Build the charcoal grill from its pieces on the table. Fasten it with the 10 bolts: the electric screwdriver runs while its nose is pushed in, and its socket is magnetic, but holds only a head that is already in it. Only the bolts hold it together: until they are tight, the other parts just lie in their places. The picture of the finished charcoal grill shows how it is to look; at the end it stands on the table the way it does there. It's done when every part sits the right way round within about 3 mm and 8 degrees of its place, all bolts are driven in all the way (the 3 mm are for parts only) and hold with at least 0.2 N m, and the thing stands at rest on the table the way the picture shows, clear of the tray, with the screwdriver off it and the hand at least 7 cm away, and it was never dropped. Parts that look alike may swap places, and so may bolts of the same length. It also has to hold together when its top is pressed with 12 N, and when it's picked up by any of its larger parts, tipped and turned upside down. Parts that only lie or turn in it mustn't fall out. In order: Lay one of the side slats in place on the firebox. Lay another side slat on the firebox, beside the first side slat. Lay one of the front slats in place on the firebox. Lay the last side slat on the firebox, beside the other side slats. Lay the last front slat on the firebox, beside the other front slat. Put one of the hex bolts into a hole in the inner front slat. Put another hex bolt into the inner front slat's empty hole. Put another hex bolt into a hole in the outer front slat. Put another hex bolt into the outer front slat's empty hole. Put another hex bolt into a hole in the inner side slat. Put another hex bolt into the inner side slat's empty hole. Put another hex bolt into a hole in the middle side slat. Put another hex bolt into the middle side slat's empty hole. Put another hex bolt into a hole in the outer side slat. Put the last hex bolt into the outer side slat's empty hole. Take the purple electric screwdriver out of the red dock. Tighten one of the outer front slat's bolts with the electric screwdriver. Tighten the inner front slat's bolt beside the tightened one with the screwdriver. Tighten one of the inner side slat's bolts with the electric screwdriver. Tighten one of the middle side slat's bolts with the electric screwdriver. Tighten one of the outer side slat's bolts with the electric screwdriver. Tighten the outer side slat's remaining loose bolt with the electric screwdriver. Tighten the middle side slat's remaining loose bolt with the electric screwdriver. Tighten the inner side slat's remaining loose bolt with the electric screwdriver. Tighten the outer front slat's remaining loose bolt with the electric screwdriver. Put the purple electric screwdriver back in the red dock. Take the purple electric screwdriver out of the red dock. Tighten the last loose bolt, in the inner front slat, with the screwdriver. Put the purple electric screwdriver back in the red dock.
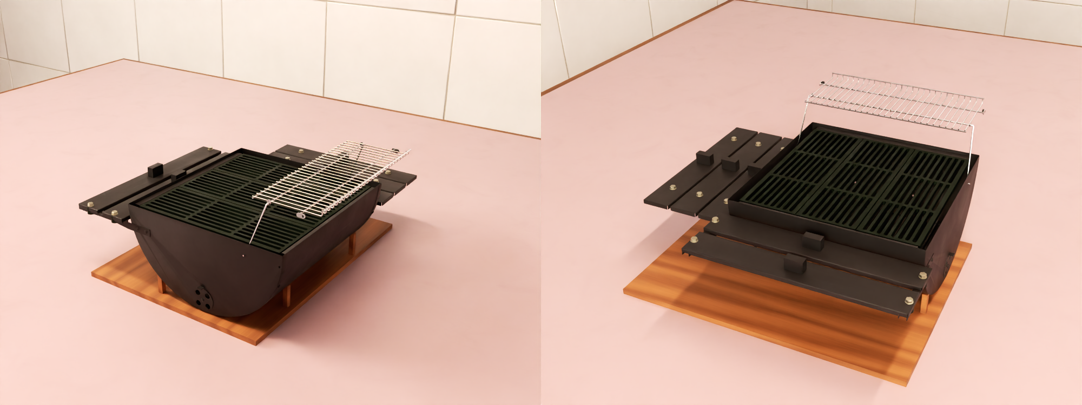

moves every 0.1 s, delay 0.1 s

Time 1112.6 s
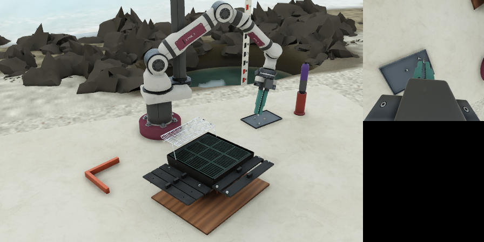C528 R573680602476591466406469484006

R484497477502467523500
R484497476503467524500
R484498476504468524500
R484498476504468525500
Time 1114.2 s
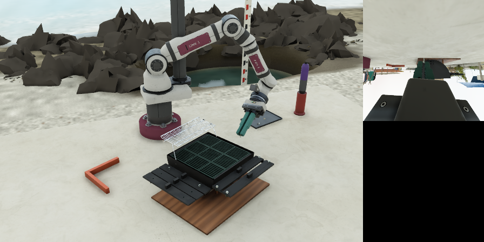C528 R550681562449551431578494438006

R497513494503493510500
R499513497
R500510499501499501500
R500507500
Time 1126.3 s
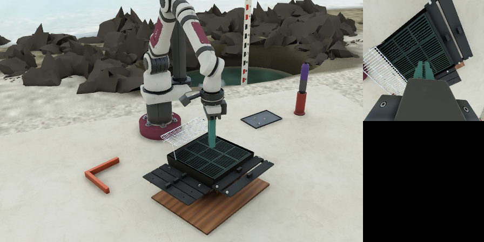C528 R519654500501600502518502402005

R481505458498465500500
R482507460499467501500
R483511464499470501500
R485513468498473500500
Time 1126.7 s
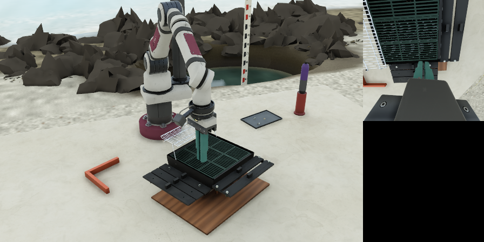C528 R511656483500600502564502423005

R487515472498477500500
R489517478499483500500
R493519485499488500500
R496518491499492500500
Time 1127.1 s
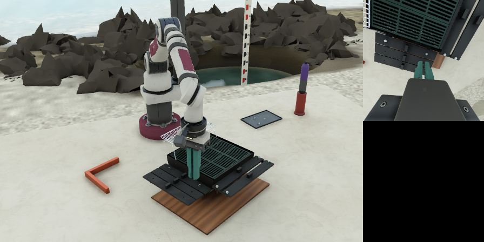C528 R505663472499600501586501449005

R498514497
R499509499
R500504500
hold
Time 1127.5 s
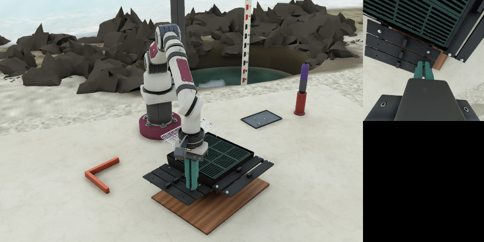C528 R504669469499600500589501455005

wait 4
R500500500500500500490
R500501500500497500500
R499502500500493500500
R499502500500492500500
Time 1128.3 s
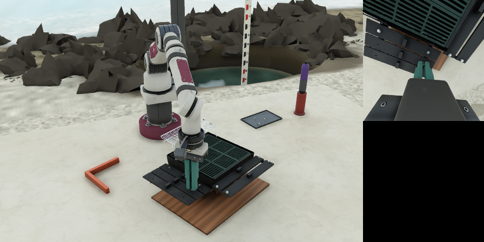C528 R504669469499600500590501457005

R500502500500491500500
R501503500500492500500
R500503500500493500500
R500502500500495500500
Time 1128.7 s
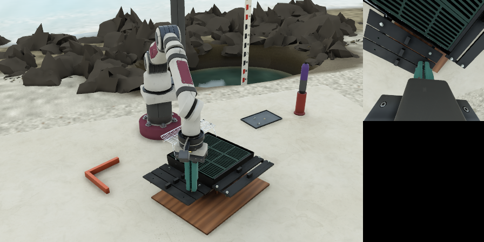C528 R504670469499600500595501468005

R500502500
R500502499
R500502499
R501502500
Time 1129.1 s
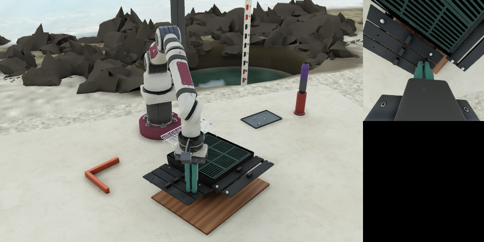C528 R504671469499600500596501473005

R501502501
R500502501
R499502500
hold
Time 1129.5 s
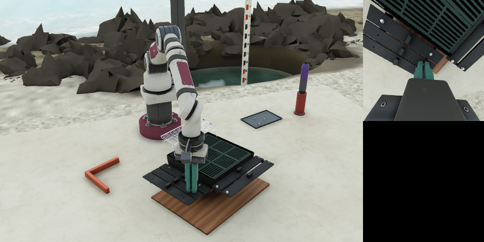C528 R504671469499600500596501473005

R501502500
R501502500500500500500
R500502500
hold
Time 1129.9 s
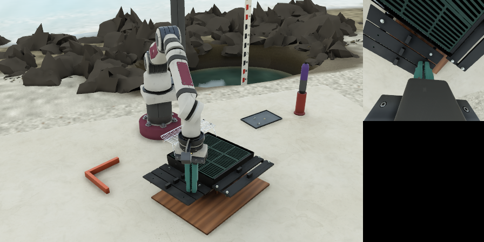C528 R504671469499600500596501473005

hold
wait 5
R500502500500502500500
R500501500500520500500
R500501500500541500500
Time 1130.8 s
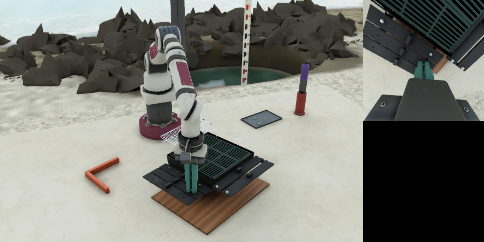C528 R504671469500600500596501472005

R500501500500550500500
R500501500500552500500
R500501500500552500500
R500501500500552500500
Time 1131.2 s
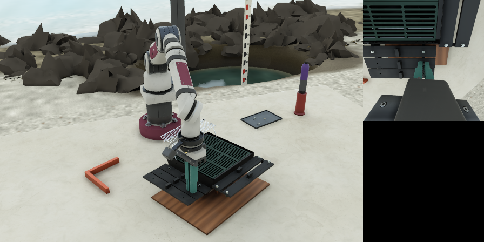C528 R503671469500600501556500417005

R500501499500553500500
R500501499500553500500
R500501499500552500500
R500502499499552500500
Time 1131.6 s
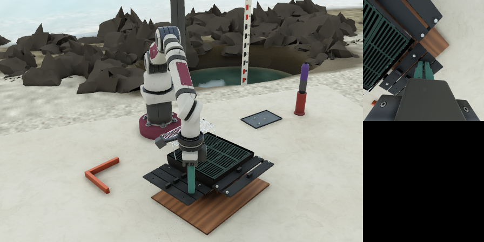C528 R503671470500600501480501402005

R500502500499552500500
R500502500500553500500
R500502500500553500500
R500502500500552500500
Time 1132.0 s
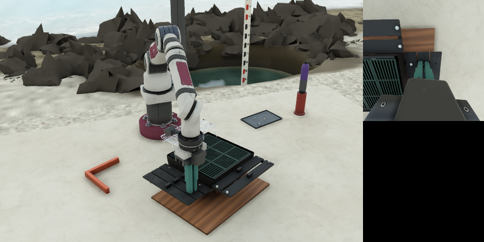C528 R503671470500600500416500446005

R500501500500552500500
R500501500500553500500
R500501500500553500500
R500501500500552499500
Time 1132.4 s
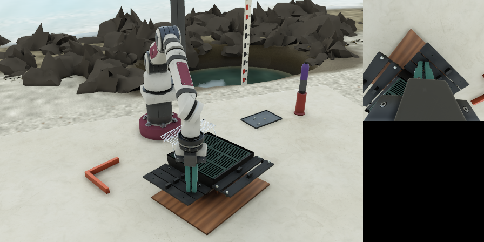C528 R504671470500600500402500522005

R500501500499552499500
R500501500500553500500
R500501500500552500500
R500501500500552500500
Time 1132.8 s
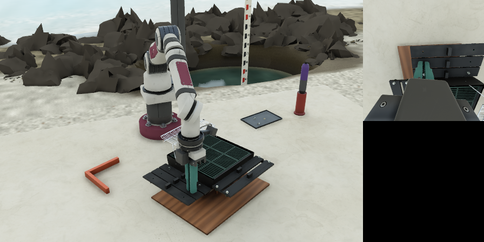C528 R504671470500600500448500585005

R500501500500552500500
R500501499500552500500
R500501499499552500500
R500501499499552500500
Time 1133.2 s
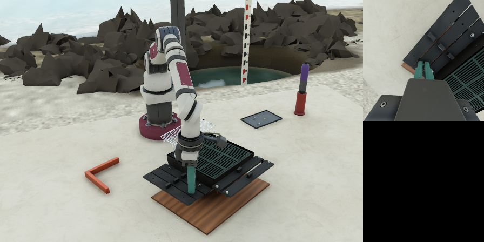C528 R504671470500600500524500597005

R500501499500553500500
R500501499500553500500
R500501500499552500500
R500501500499549500500
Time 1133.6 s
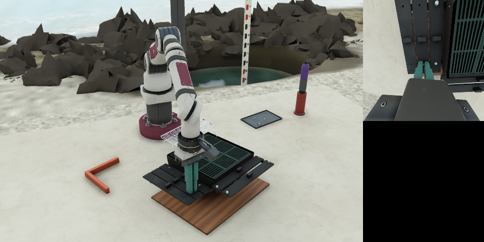C528 R504671469500600501586500551005

R500499500500532500500
R500498499500512501500
hold
R500497500
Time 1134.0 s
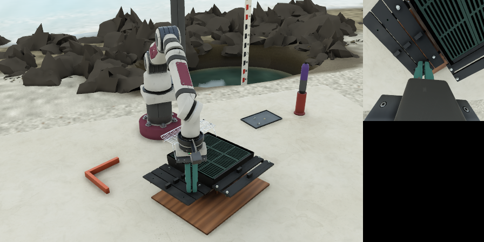C528 R504671469499600500600501505005

hold
hold
hold
hold
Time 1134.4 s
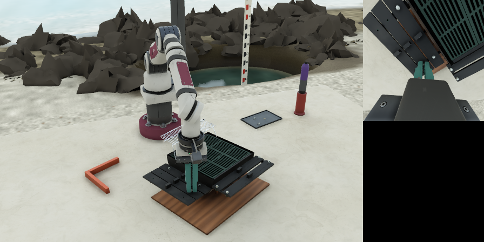C528 R504671469499600500600501505005

hold
hold
hold
hold
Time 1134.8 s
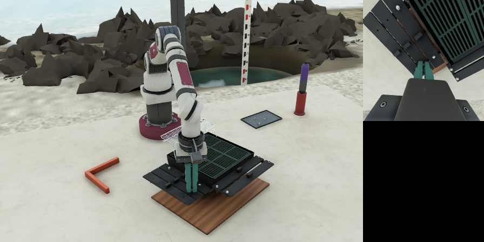C528 R504671469499600500600501505005

hold
hold
hold
hold
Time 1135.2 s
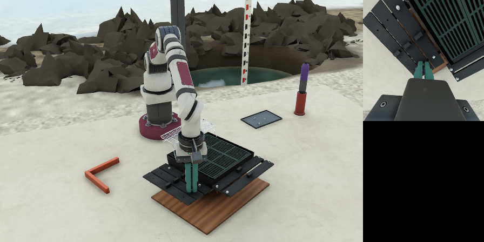C528 R504671469499600500600501505005

hold
hold
hold
hold
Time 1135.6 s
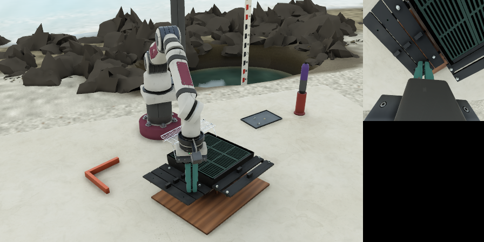C528 R504671469499600500600501505005

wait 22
R500498499500500500514
R500498499500500500505
hold
hold
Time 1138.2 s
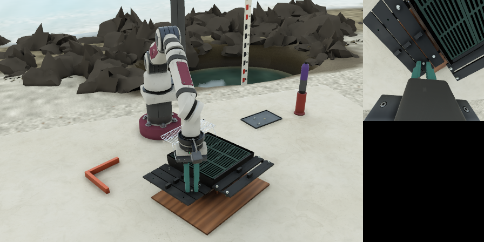C528 R504670469499600500600501505009

R500498501
R501490502500499500500
R503482505500496499500
R507478512500487499500
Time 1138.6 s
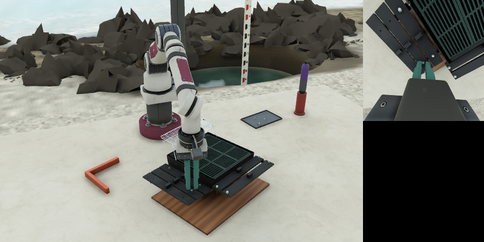C528 R504667470499600500600501507009

R512478519500478499500
R515482527500470499500
R517487532500465499500
R517491533500462499500
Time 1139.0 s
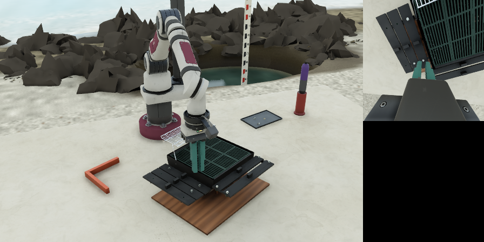C528 R511658481501600498588500548009

R518494534500461499500
R519496534500461499500
R520497534501461499500
R520500534501461499500
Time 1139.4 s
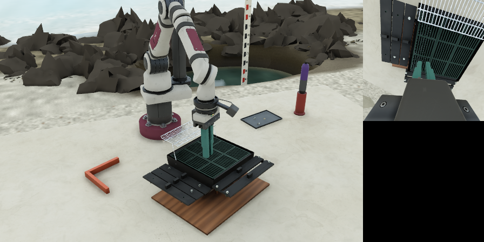C528 R518656494503600498553500585009

R519502534500461498503
R519502534500461498500
R519501534499461498500
R519502534499461498500
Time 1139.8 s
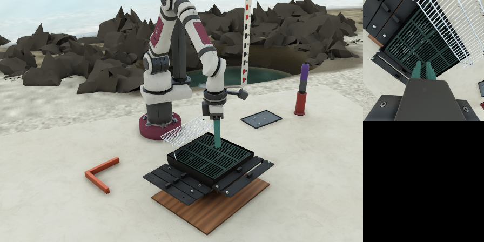C528 R526656509506600499497501600012

R519502535500461498500
R520503536500461498500
R520504536499461498500
R519505535499461498500
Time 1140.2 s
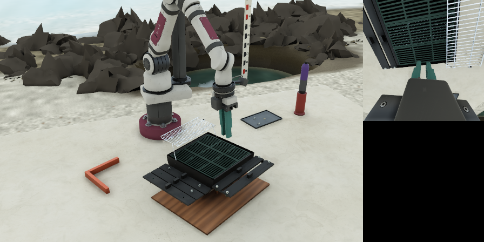C528 R535657524508600500442504581012

R519505534499461498500
R519506534499461498500
R519506535498461497500
R520506535498462497500
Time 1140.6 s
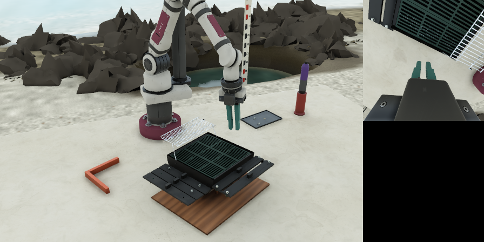C528 R543660539509600502407508535012

R519506534499462497500
R519506534499461497500
R520507535498461497500
R520508535498462497500
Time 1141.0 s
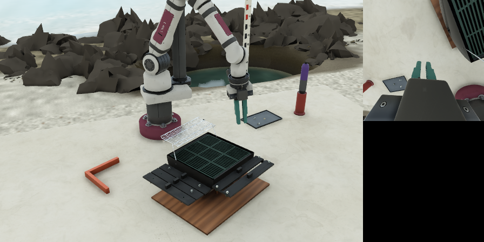C528 R551662554511599504403512478012

R521509535498462497500
R520508536498462497500
R520508536498462497500
R519509534498462496500
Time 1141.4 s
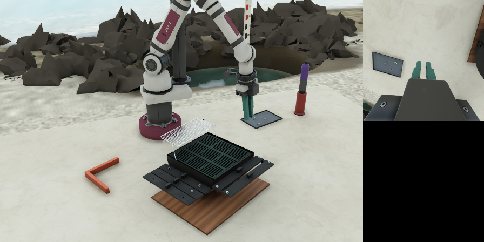C528 R559666569512599506431513429012

R519510533498462496500
R519511534498462496500
R520511536498462496500
R520512535498462496500
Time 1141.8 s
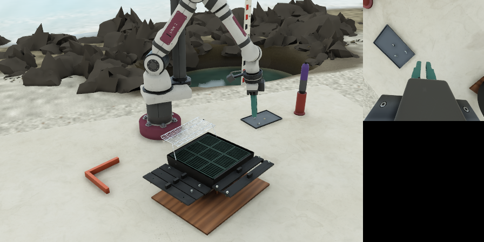C528 R568670583512599509481511402012

R520513534498463496500
R519513532498464495500
R518513531498466495500
R516514528498470496500
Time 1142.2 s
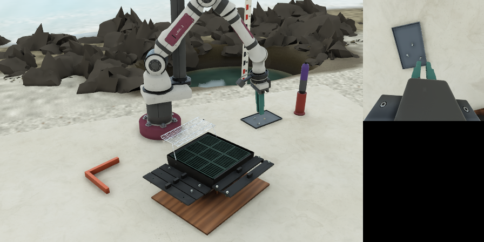C528 R576676597512599511535506407012

R513516525498474497500
R511516520499479497500
R509516515499484497500
R505517509500490498500
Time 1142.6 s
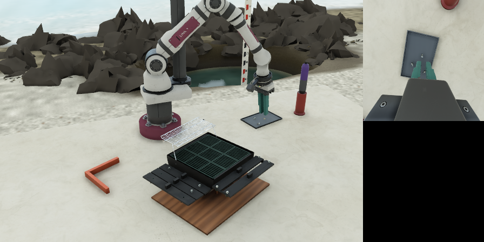C528 R581682607511599512566502425012

R502515505500496499500
R501509502
hold
hold
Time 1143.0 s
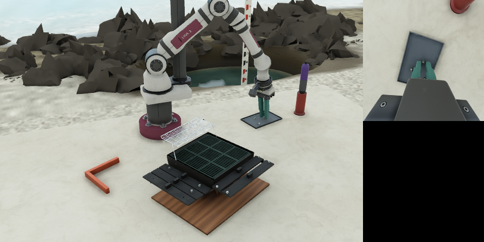C528 R582687609512599512571500429012

hold
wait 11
R500501500
R500504500500499500500
R500506501
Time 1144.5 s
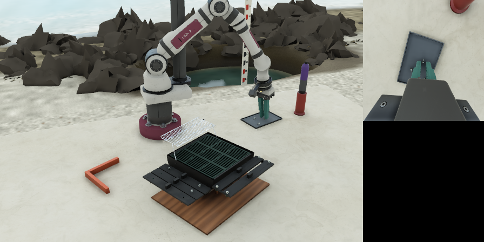C528 R582688609512599512571500429012

R500506501
R500504500
hold
R500501500
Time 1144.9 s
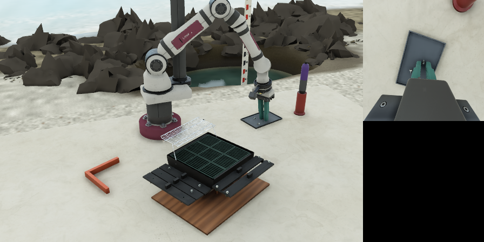C528 R582690609512599513571500430012

R500501500500500500495
hold
R500500500500500500495
hold
R500500500500500500497
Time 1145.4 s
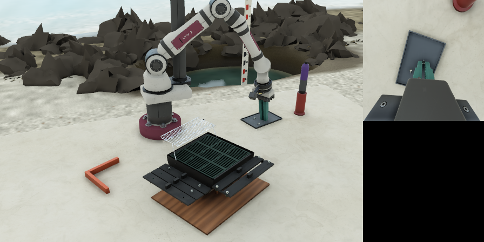C528 R582690609512599513571501430007

hold
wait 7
R500494499
R499485498499500501500
R494481492496500504500
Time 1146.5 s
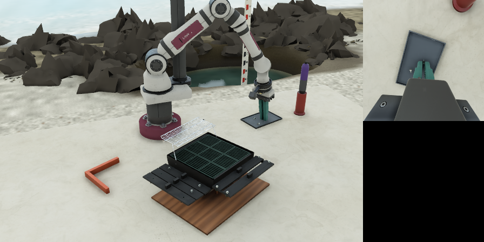C528 R582689609512598513571501430006

R489482485491500509500
R484485476487500513500
R479488468483500516500
R477491465481500519500
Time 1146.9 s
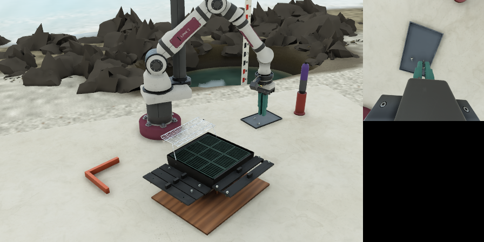C528 R578681603500600501571501430006

R477493465480500519500
R476494464480501519500
R476496463479501519500
R477499463480500519500
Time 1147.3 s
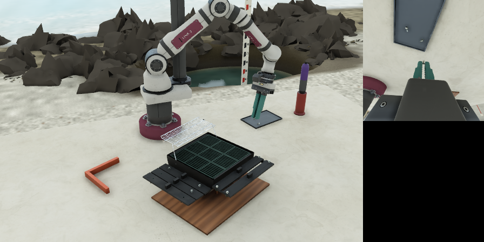C528 R568678588473593475571501429006

R477500464480500520500
R478502466481500519500
R478505469482500517500
R480508472483500515500
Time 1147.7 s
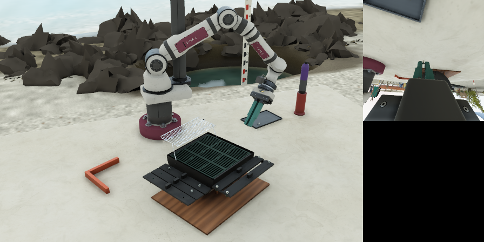C528 R558677572450572452570501429006

R483509476485500513500
R487511481489500511500
R490513485492499509500
R493515490494499505500
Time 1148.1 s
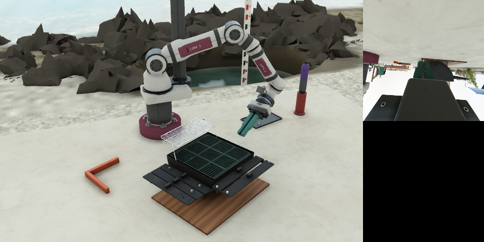C528 R551681562438549439570500428006

R497515496497500502500
R499512499
R500507500
R500504500
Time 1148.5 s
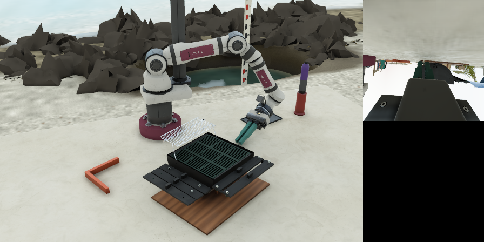C528 R549687559435542437570500428006

R500503501
hold
R500502500
hold
